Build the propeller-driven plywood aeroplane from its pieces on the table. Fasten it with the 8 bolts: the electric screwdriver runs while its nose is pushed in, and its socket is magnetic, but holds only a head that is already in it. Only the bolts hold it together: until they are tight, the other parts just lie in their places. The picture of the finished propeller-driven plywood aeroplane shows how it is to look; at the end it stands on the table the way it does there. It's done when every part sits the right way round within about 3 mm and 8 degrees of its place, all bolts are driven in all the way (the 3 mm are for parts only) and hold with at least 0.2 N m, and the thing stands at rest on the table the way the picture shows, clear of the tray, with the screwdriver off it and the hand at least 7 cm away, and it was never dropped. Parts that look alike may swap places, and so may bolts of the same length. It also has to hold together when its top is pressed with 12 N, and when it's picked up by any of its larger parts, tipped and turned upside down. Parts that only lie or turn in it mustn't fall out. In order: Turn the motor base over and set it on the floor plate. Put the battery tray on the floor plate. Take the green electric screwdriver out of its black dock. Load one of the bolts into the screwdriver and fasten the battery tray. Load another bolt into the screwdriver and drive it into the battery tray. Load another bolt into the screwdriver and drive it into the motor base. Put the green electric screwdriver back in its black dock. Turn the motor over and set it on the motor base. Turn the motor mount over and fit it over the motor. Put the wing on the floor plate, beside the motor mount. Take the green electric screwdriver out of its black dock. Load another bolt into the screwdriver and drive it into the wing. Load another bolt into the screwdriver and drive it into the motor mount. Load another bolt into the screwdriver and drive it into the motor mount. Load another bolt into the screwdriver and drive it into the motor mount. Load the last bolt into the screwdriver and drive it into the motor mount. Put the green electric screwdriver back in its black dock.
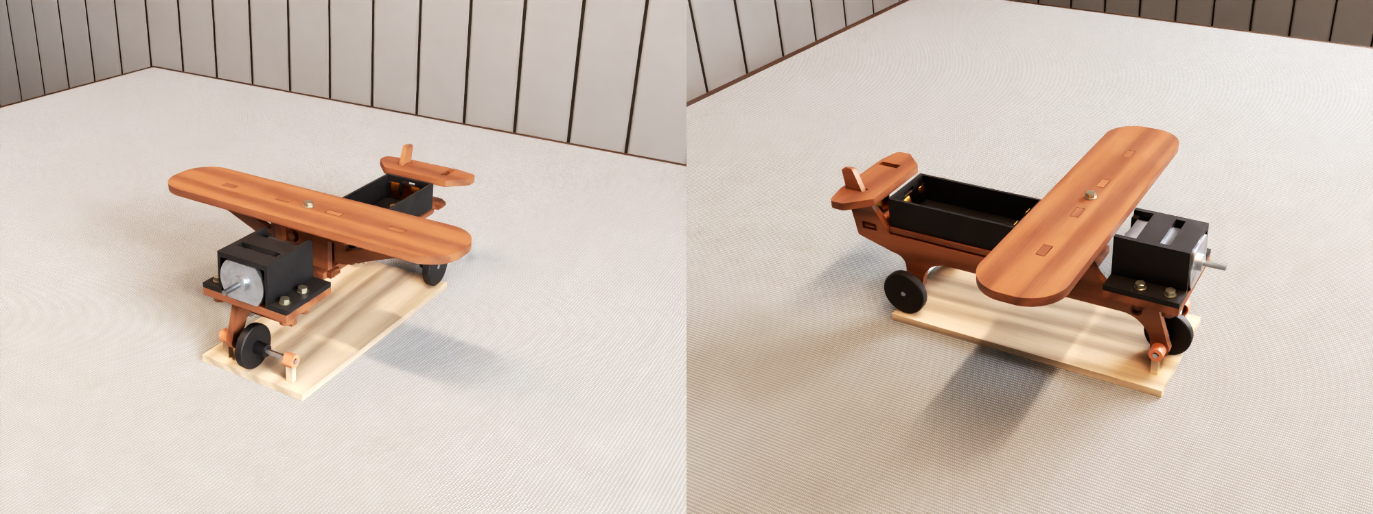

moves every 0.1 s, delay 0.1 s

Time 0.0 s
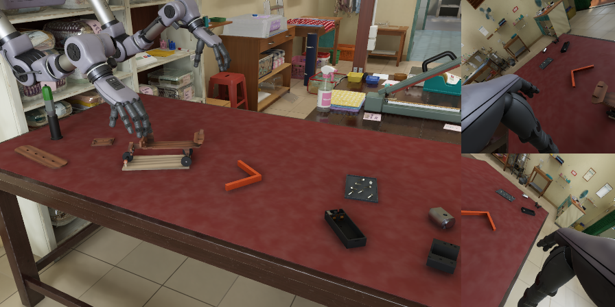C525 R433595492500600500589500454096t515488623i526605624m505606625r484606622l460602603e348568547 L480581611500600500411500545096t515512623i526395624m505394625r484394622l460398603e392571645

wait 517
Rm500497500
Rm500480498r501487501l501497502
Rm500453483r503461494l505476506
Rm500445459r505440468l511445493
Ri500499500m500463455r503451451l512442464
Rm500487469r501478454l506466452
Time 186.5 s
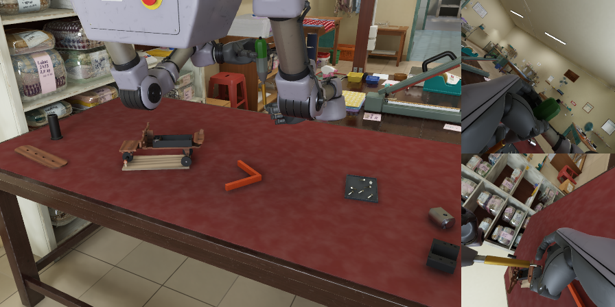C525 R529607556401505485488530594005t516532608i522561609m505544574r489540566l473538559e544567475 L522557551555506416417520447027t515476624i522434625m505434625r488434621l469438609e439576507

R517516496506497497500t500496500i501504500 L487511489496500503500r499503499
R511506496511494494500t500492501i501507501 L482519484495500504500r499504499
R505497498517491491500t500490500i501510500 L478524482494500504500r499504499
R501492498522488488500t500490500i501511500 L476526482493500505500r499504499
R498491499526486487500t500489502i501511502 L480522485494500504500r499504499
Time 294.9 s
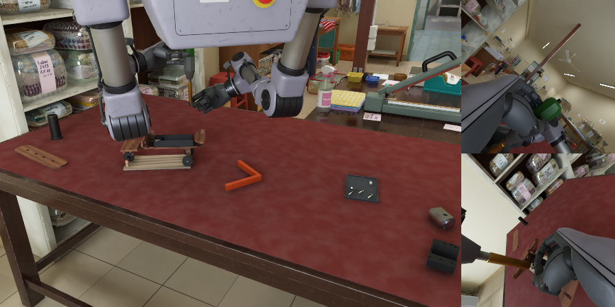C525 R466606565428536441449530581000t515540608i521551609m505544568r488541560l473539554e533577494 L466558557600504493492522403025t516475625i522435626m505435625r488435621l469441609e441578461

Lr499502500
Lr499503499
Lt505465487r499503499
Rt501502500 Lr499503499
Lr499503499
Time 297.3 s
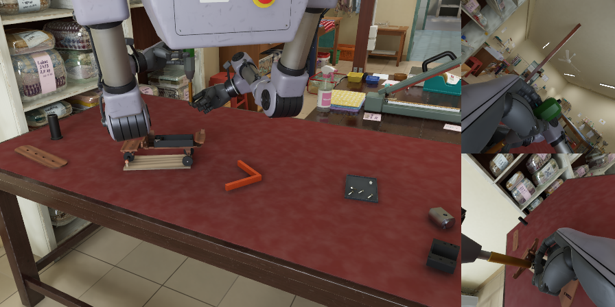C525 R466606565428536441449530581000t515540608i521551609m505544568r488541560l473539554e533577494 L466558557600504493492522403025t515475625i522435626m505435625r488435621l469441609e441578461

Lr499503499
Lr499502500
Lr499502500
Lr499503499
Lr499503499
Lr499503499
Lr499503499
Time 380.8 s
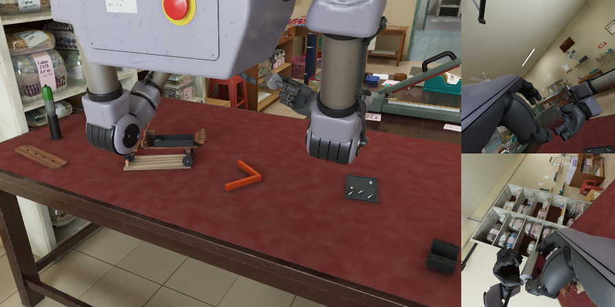C525 R532571516409459495492505600051t514514624i523579626m505580625r488543556l472540551e549572419 L521563517576565504436576491059t515490625i524416626m505416625r489460566l473462560e437580447

hold
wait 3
L501501500
L505506499501500498500
L510511499501500497500
L513513499501500497500
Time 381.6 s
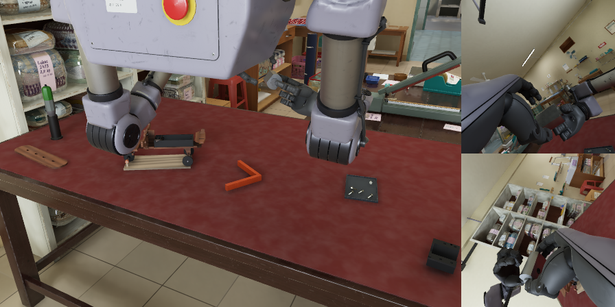C525 R532571516409459495492505600051t515514624i523579626m505579625r488543556l472540551e549572419 L522564516577564504436577491059t515490625i524416626m505416625r489460566l473462560e437580446

L513512499501500498500
L510510500
L508508500
L505504501
hold
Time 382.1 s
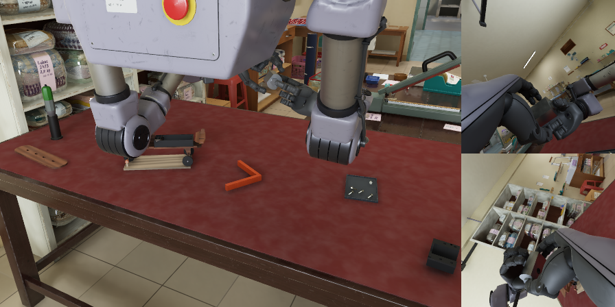C525 R532571516409459495492505600051t515514624i523579626m505579625r488543556l472540551e549572419 L528570516578562505439579492059t515490625i524416626m505416625r489460566l473462560e444580443

hold
L500500500t500498500m500501500
Lt500494500i500503500m500504500
Lt500491500i499506500m500508500
Lt500489500i499509500m500510500
Lt500489500i499510500m500511500
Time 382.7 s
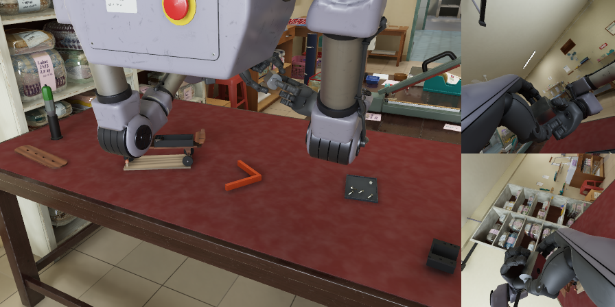C525 R532571516409459495492505600051t515514624i523579626m505579625r488543556l472540551e549572419 L528570516578562505439579492050t515485625i524419626m505420625r489460566l473462560e444580443

Lt500490500i499511500m500511500
Lt500499499i500506499m500502499
Lt501485496i499508498m500507497r500500498l500500498
Lt503471491i499513496m500513495r500500497
R500499501 Lt504464487i499517495m500517494r500500497l500500497
Lr500500497
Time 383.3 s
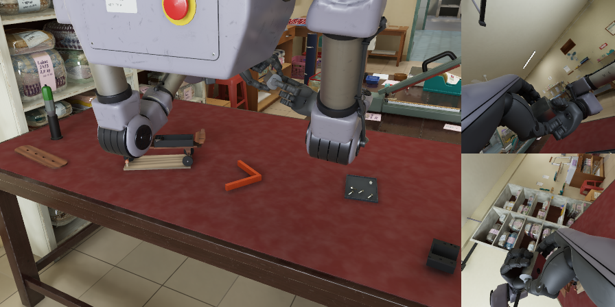C525 R532571516409459495492505600051t515514624i523579626m505579625r488543556l472540551e549572419 L529570516578562505439579492036t515478624i523427626m505427625r489460564l473462558e444580443

Rt505536491 Lt504465487i498519495m500518493r500500497l500500498
Lr500500497l500500498
Lr500500497l500500498
Lr500499497l500500498
Ll500499498
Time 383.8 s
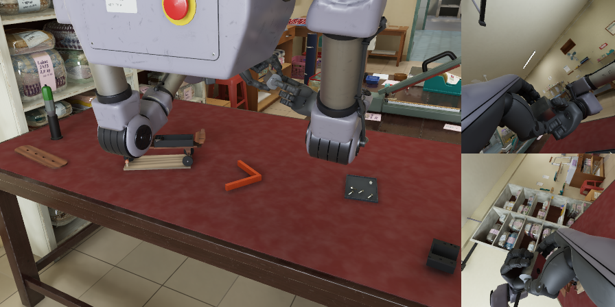C525 R532571516409459495492505600051t515513624i523579626m505579625r488543556l472540551e549572420 L529570516578562505439578492035t515477624i523428625m505428625r489460559l473462555e444580443

Rt504537490 Lr500499498l500499498
Lr500499498l500499498
hold
Rt504532493i499485497m500482494 Lr500499499l500499499
Rt502514498i500494499m500492498 Lr500499500
Rt500499500i500501500m500500501 Lr500499500l500499499
Rm500501500
Ri500501500m500501500
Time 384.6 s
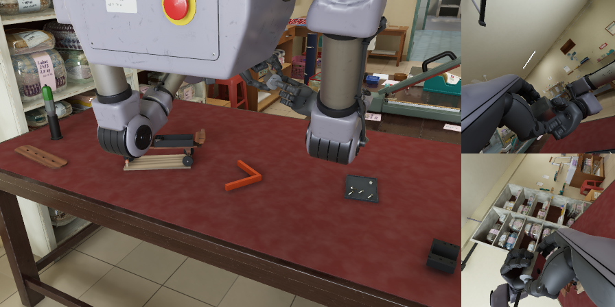C525 R532571516409459495492505600054t514511624i523580625m505580626r488543556l472540551e549572420 L529570516578562505439578492035t515477624i523428625m505428625r488457556l472460551e444580443

Rt501500500m500501500
Rt501499500i500502500m500502500 Lm500517494
Rt501495500i500505500m500506500r500499502l500499502
Rt500492500i501508500m500510500r500499505l500499504
Rt500492500i501510500m500512499r500499505l500499504
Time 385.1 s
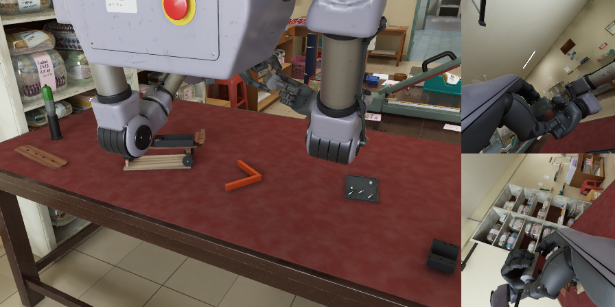C525 R532571516409459495492505600066t515506624i524586626m505587626r488542558l472539553e549572420 L528570516578562505438578492035t514478624i523429625m505428625r488457556l472460551e444580443

Ri501506500m500506500r500499505l500499505 Li499517495
Rt500499500i500502500m500501500r500499505l500499504
R501501500m500497500r500499504l500499503 Lt505464487
R509504500m500498500r500499503l500499502
R518508501
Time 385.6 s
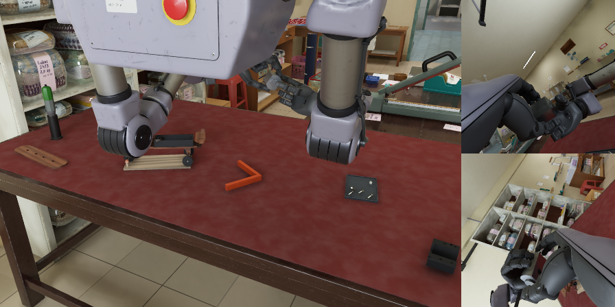C525 R532571516409459495492505600075t515502624i525591626m505592625r489540565l473538559e549572420 L528570516578562505439578492035t515478624i523429625m505429625r488457556l472460551e444580443

R524510501
R522510501
R515506501
hold
hold
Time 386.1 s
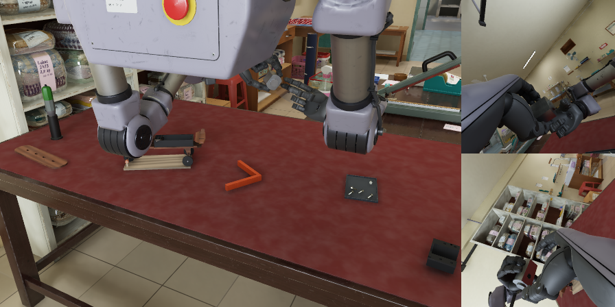C525 R542575516409459495492505600075t515502624i525591626m505592625r489540566l473537559e558568423 L529570516578562505439579492035t515478624i523429625m505429625r488457556l472460551e444580443

R499500500
hold
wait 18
Lm500516495
hold
hold
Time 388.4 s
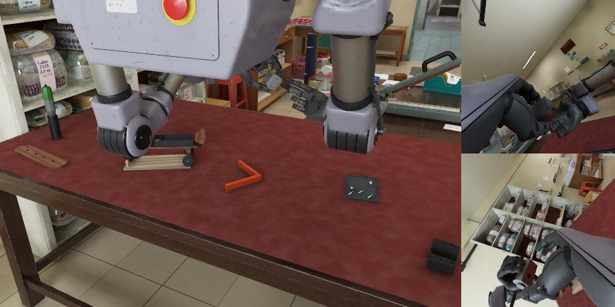C525 R542575516409459495492505600075t515502624i525591626m505592625r489540566l473537559e558568423 L529570516578562505439579492035t515478624i523429625m505429625r488457556l472460551e444580443

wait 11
Lm500516494
hold
hold
hold
hold
hold
hold
hold
Lt505464487
hold
hold
hold
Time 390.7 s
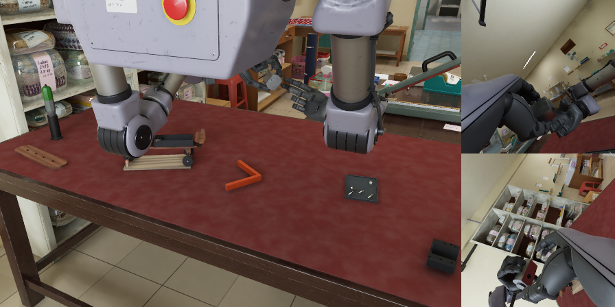C525 R542575516409459495492505600075t515502624i525591626m505592625r489540566l473537559e558568423 L529570516578562505439579492035t515479624i523429625m505429625r488457556l472460551e444580443

hold
hold
hold
hold
hold
hold
hold
hold
hold
hold
hold
hold
hold
hold
Li499516496
hold
hold
hold
hold
hold
hold
hold
hold
hold
hold
Lt504464487
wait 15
Lt503464487
hold
hold
hold
Lt505464487
hold
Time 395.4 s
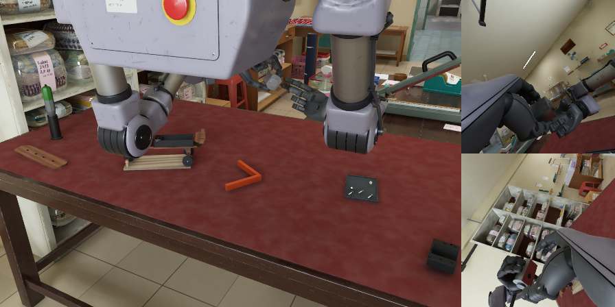C525 R542575516409459495492505600075t515502624i525591626m505592625r489540566l473537559e558568423 L529570516578562505439579492035t514478624i523429625m505429625r488457556l472460551e444580443

hold
hold
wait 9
R504502499500500499500 L495501502499498500500
R510505497499501497500 L488506505498496502500
R518510490498502493500 L477512509496492504500
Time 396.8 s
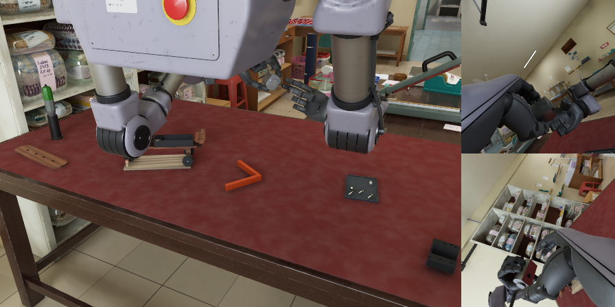C525 R543576516408461495492506600075t515502624i525591626m505592625r489540566l473537559e559568423 L526571517578563506438578489035t515478624i523429625m505429625r488457556l472460551e442580442

R523514480497502487500 L466515513494489506500
R528518471496503481500 L458517515492486507500
R531519466495504478500 L455519517492484508500
R533520463494505477500 L455520517492484508500
R534520462494505476500 L455520519492484508500
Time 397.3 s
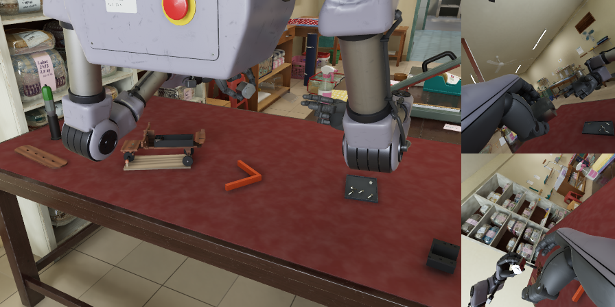C525 R557586502400492503502514599075t515502624i525591626m505592625r489540566l473537559e566573405 L506581525567573515435567465035t515478624i523429625m505429625r488457556l472460551e422579440

R532520463494504476500 L454520520492484508500
R531519466495504476500 L455519520492484508500
R531519465494504476500 L454520520492483508500
R531519464494505476500 L455520518492484508500
R532520463494505476500 L455521518492484508500
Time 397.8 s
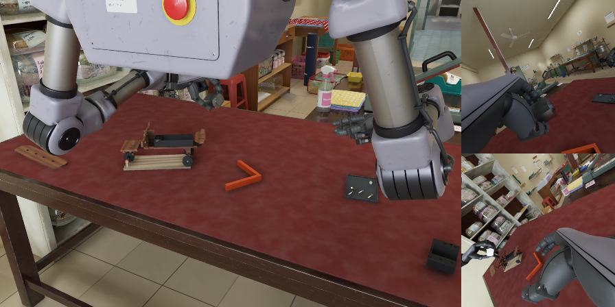C525 R574598483407535510518521596075t515502624i525591626m505592625r489540566l473537559e574573384 L482592535552583519440551438035t515478624i523429625m505429625r488457556l472460551e405574440

R533521463495504476500 L454521519492483508500
R532520464494504476500 L455520519492483508500
R531520464494504475500 L455520519491483509500
R529520464494505476500 L455519519491484509500
R529520465494505476500 L455519519492484509500t505463486
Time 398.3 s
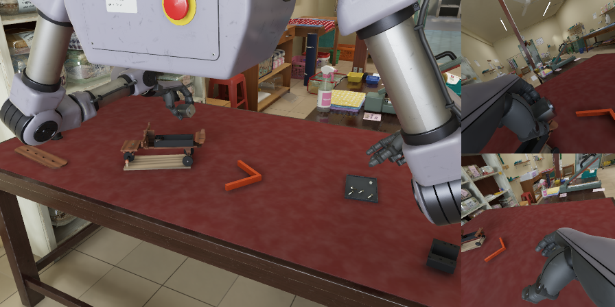C525 R592610464432572511535519592075t515502624i525591626m505592625r489540566l473537559e578568364 L459603544534592517455532417035t515478624i523429625m505429625r488457556l472460551e395569442

R529521465494504476500 L454519519492484509500
R530522464494504476500 L453519521492483509500
R529523464494505476500 L454517521492483509500
R529524464494505476500 L453516521492483509500
R528525464494505476500 L451516521491483509500
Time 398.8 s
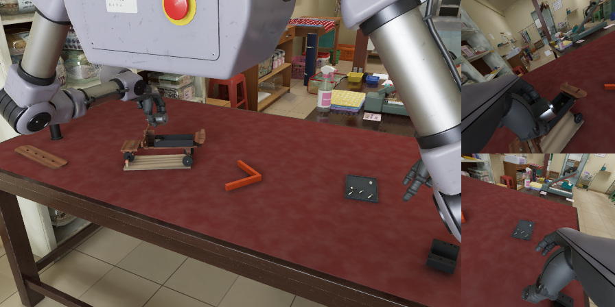C525 R608621446468595507548510587075t515502624i525591626m505592625r489540566l473537559e576564349 L435613553517598510477514404035t515478624i523428625m505428625r488457556l472460551e391565448

R526525465494505476500 L450516522491483509500
R522522471495504479500 L454519521492484509500
R517518478496503484500 L457524518493485508500
R511511487498502491500 L468528513494489506500
R505505494499501496500 L481528507496494504500
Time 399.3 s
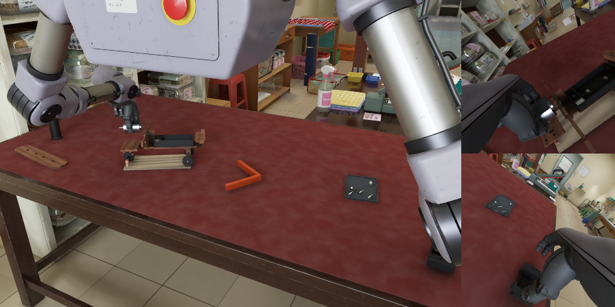C525 R620631432499600500555500584075t515502624i525591626m505592625r489540566l473537559e568565343 L412625562503600499502499400035t515478624i523428625m505428625r488457556l472460551e395565458

L492523504499497503500
L498517501
L500509501
L500503501500500500500
hold
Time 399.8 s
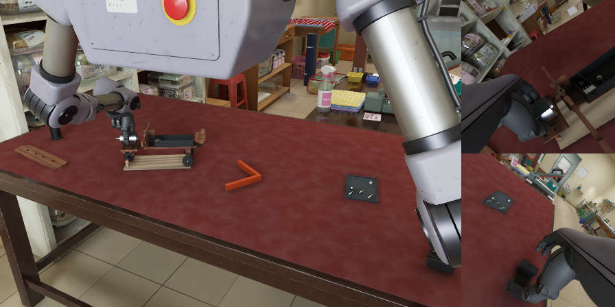C525 R621631432500600500555500584075t515502624i525591626m505592625r489540566l473537559e568565342 L410633562501600498505498400035t515478624i523428625m505428625r488457556l472460551e401567459

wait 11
Lt504464486
hold
hold
L500499502501501500500t504464487
L500500502501501499500
L500502502501501499500
L500502502
